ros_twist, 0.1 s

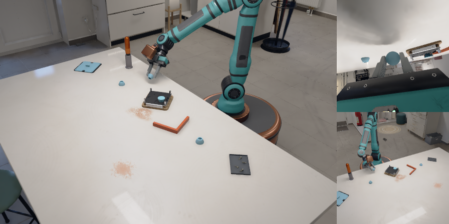R 598 -3 810, 53 56 -64, -72 69 0, 37. Base. Camera 948 1628 1691, -22 -79 -57, -96 27 0

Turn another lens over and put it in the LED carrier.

twist: {linear: {x: -0.013, y: 0.075, z: 0.052}, angular: {x: -0.30, y: 0.31, z: -0.48}}
gripper: {position: 0.031}
cmd_vel: {linear: {x: 0.000, y: 0.000}, angular: {z: 0.00}}
